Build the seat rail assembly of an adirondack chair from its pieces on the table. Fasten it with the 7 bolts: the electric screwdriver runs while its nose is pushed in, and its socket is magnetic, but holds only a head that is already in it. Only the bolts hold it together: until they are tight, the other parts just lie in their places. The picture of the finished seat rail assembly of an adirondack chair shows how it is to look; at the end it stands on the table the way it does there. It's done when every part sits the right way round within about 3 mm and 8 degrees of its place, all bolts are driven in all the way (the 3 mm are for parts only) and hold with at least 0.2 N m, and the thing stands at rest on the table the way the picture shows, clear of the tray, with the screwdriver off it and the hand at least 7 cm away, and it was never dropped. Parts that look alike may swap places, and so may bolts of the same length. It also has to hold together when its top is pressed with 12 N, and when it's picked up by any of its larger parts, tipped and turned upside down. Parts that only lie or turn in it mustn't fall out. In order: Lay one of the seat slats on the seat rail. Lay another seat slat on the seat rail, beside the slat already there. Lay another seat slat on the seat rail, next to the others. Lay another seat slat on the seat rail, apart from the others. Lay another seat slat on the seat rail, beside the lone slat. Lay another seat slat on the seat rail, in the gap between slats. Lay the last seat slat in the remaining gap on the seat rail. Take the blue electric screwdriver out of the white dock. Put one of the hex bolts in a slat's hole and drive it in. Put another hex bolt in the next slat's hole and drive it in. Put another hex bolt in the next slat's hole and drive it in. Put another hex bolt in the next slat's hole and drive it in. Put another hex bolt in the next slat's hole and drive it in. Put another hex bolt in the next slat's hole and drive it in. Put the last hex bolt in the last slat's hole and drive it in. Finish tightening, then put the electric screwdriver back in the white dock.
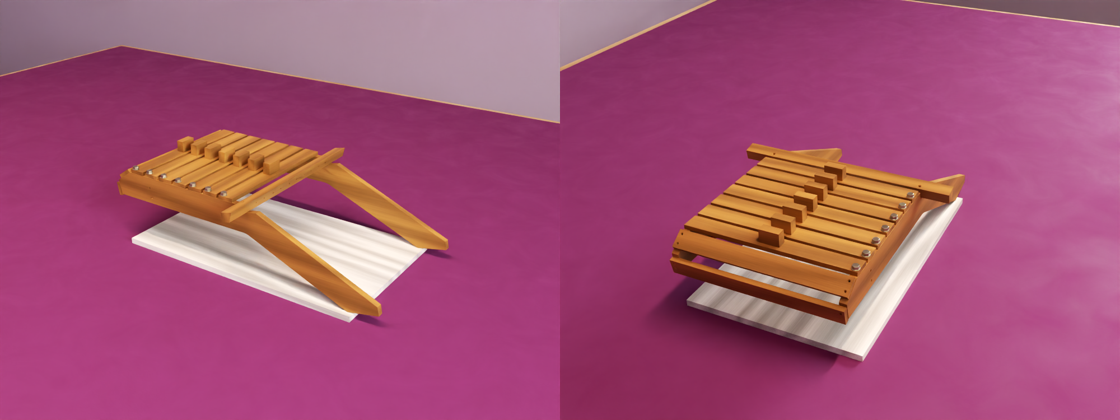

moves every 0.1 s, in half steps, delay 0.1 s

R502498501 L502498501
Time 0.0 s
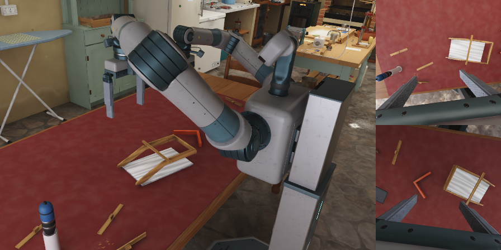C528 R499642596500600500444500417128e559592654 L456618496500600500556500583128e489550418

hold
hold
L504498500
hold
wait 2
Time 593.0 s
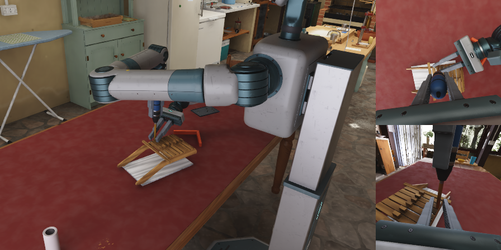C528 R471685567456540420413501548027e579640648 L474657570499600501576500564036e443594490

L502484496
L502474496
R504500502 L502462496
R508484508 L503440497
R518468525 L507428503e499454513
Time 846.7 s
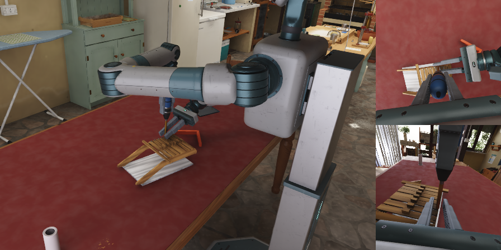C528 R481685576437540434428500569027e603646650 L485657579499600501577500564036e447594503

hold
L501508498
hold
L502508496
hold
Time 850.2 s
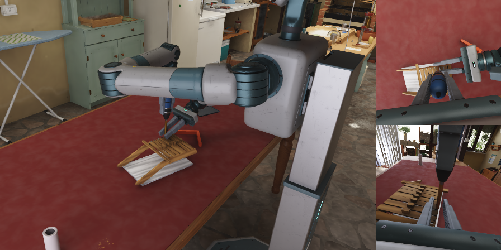C528 R481685576437540434428500569027e602646650 L485657579499600501576500564036e447594503

hold
hold
hold
hold
hold
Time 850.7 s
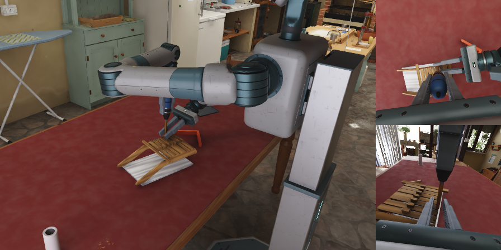C528 R481685576437540434428500569027e602646650 L485657579499600501576500564036e447594503

hold
hold
hold
hold
hold
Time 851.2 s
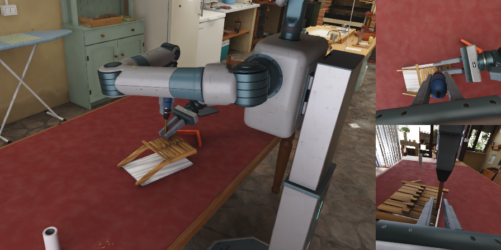C528 R481685576437540434428500569027e602646650 L485657579499600501576500564036e447594503

hold
hold
hold
hold
hold
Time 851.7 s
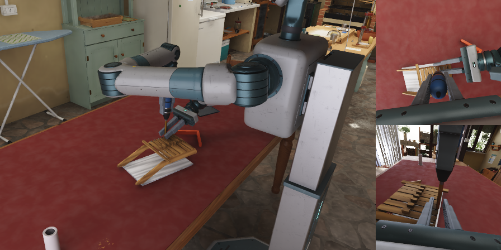C528 R481685576437540434428500569027e602646650 L485657579499600501577500564036e447594503

hold
hold
hold
hold
hold
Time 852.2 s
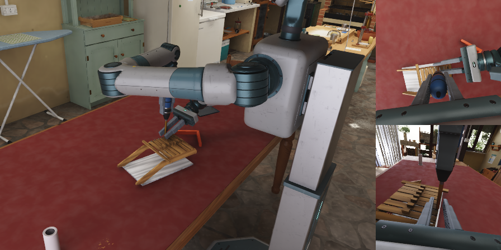C528 R481685576437540434428500569027e602646650 L485657579499600501577500564036e447594503

hold
hold
hold
hold
hold
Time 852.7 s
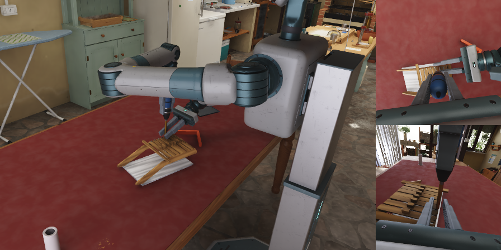C528 R481685576437540434428500569027e602646650 L485657579499600501577500564036e447594503

hold
hold
hold
hold
hold
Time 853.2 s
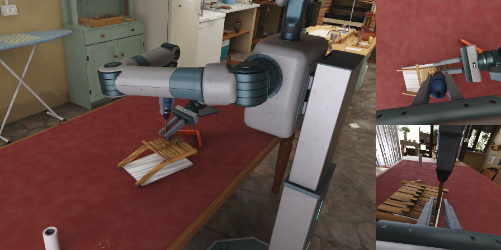C528 R481685576437540434428500569027e602646650 L485657579499600501577500564036e447594503

hold
hold
hold
hold
hold
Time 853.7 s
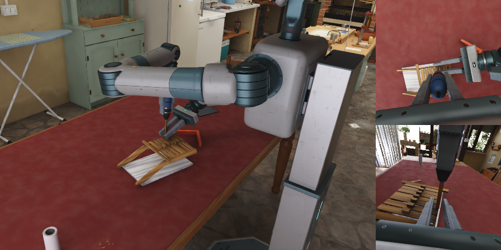C528 R481685576437540434428500569027e602646650 L485657579499600501577500564036e447594503

hold
hold
L501504498
L501494498
R501506498 L502484496
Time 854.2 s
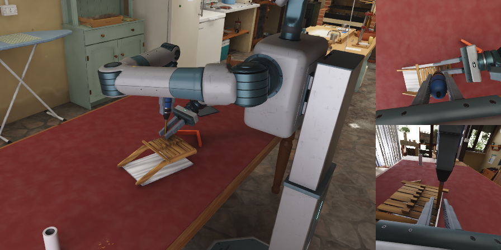C528 R481685576437540434428500569027e602646650 L485657579499600501577500564036e447594503

R502506496 L502474496
R504498500 L502462496
R511484505 L502438496
R526470522 L503428503
R545458543 L507422514
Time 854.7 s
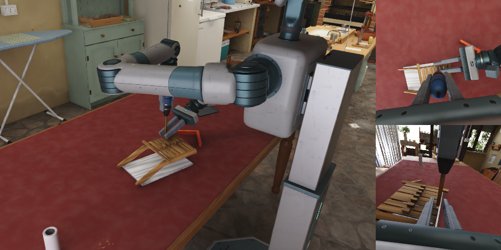C528 R482685577437541434428500569027e603646651 L485652579499600501576500564036e447591503

R561458567503498497500 L512426522
R564464585510496491500 L513438525
R560476599517494485503 L513456521
R558494611524492480500e531422545 L506474511
R560512616528492475494
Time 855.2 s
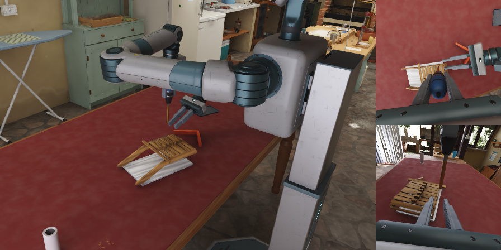C528 R492678590439546435427500568030e614635659 L486638583499600501576500564036e448583508

R561522619531492472500
R562524621532492470496
R562524626534492471500
R562524630534492471500
R562524630536490472500
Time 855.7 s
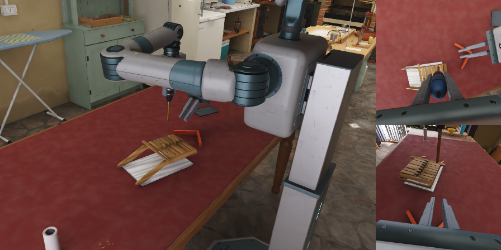C528 R504682615453569444423500564021e619621666 L487637584499600501576500564036e448582509

R564524633535490473500
R564522633535490473500
R564520633535492473496 L502496496
R562516632537492474500e491464511
R562518632537492474496
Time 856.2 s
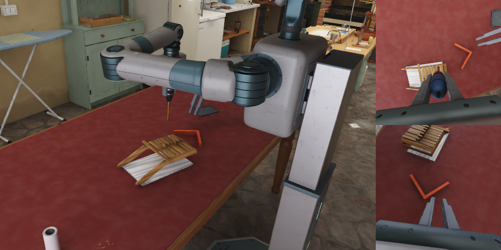C528 R517687643471587461419500559020e621612669 L487637584499600501576500564036e448582509

R564520633539492475500
R564522633539492475500
R563520635539490475500
R560518636539490475500
R560512636538492477500
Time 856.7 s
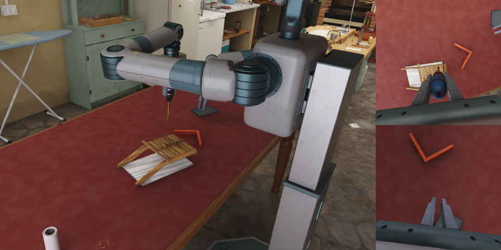C528 R530691671489598483416500554016e620607671 L487637584499600501576500564036e448582509

R559512633538492477496
R561512630539492479500
R559520622536492481497
R553530611534492482500
R540540591528494486500
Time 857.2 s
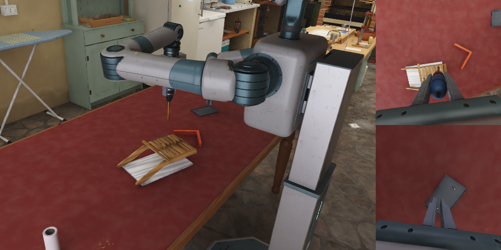C528 R543695698505600508413500549011e619605671 L487637584499600501576500564036e448582509

R526548561519496491500
R515544532513496495500
R508528512
hold
R501500498502500501500
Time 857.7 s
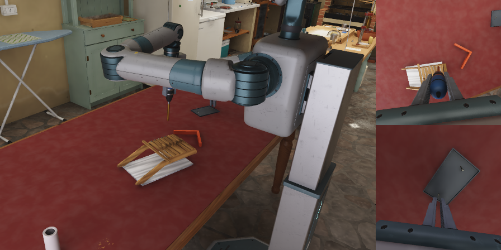C528 R549703711512597521411501546011e617608671 L487637584499600501576500564036e448582509

hold
hold
R501498498
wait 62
R501496498500500500497
R500498496495500502500
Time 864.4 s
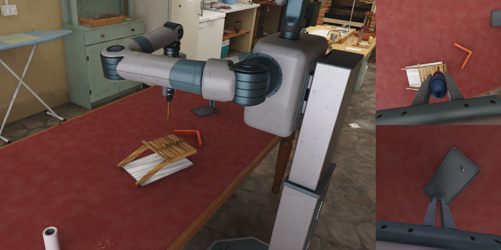C528 R549704711511597522411500546011e617608670 L487637584499600501576500564036e448582509

R499500491489500506497
R500502489481500509500
R501504487478500512495
R501506487478500512500
R500506489478500512500
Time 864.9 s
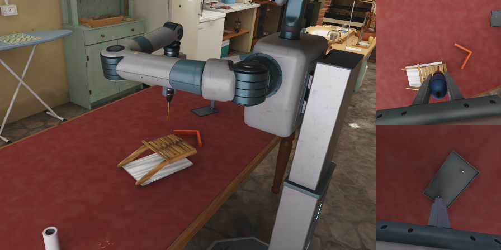C528 R549705710507599511411501546000e618608670 L487637584499600501576500564036e448582509

R499506491481500509500
R500508494486500507500
R500506494491500505500
R502504496
R499502493
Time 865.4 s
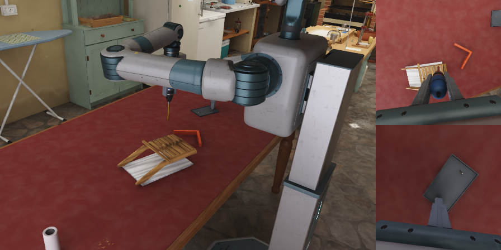C528 R548706709501600500411500546000e618609670 L487637584499600501576500564036e448582509

R492500488e488498502
R486500481
R481502477
R481502477
R480502476
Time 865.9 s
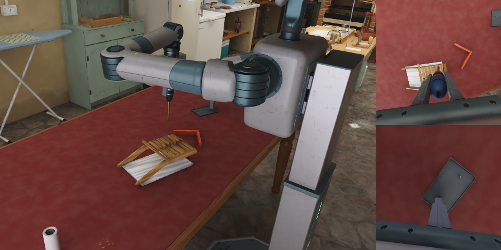C528 R546706707500600500411500546000e618609670 L487637584499600501576500564036e448582509

R484502480
hold
R498498495503500499500
R503492499505500498514
R507488505510500496507
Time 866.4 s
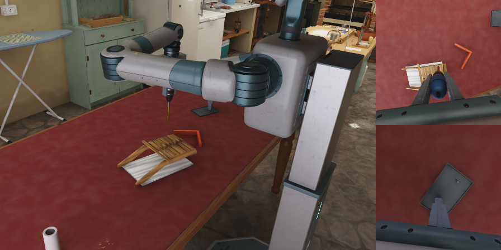C528 R544706704501600500411500546000e616609670 L487637584499600501576500564036e448582509

R509488510516500492495
R510488513522500490500
R512490514522500488504
R512492514522500488500
R511492515522500490500
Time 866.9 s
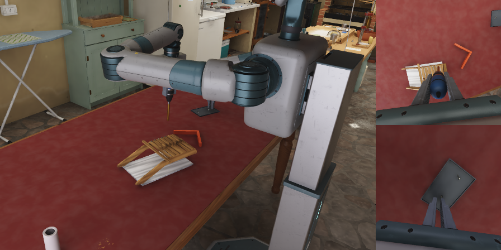C528 R545705707507599513411500546011e616608671 L487637584499600501576500564036e448582509

R509494510516500492500
hold
R502496501505500498500
hold
hold
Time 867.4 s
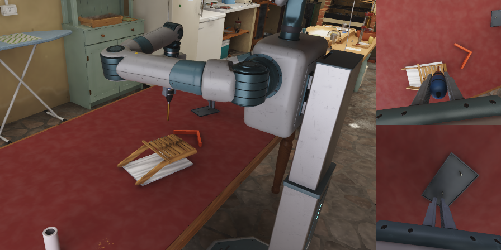C528 R547705709511597521411500546011e615608671 L487637584499600501576500564036e448582509

hold
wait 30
R493500495500494500500
R486504492500490500500
R484510491500486500500
R486512492500488500500
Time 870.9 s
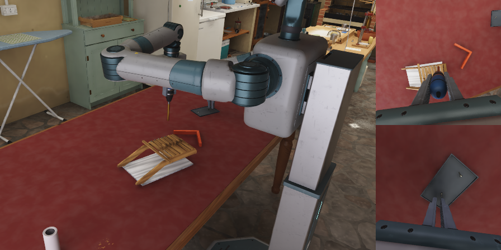C528 R545705708511597522410500543011e615608671 L487637584499600501576500564036e448582509

R492512494
R494510498
R498506499502498501500
hold
hold
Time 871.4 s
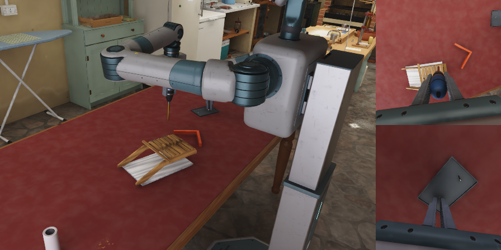C528 R544707708510597522408500539011e613610670 L487637584499600501576500564036e448582509

R501502498500500500500
R501502498500500500495
hold
hold
hold
R503502499500500500495
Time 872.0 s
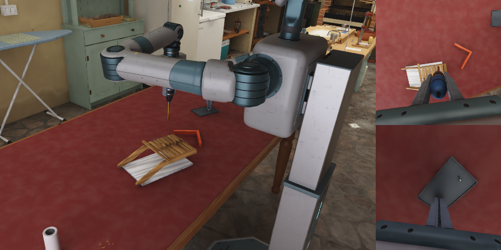C528 R544707708509597523408500539003e613610670 L487637584499600501576500564036e448582509

hold
hold
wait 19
R503500497
R501484492498500499500
R498462484497500501500
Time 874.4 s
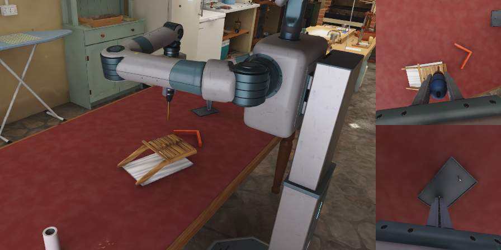C528 R543707708509597522408500539002e613610670 L487637584499600501576500564036e448582509

R485440457487502505500
R472430423474502511500 L502496494
R458438389461504516500
R450452366453504519500
R444464353448504521500
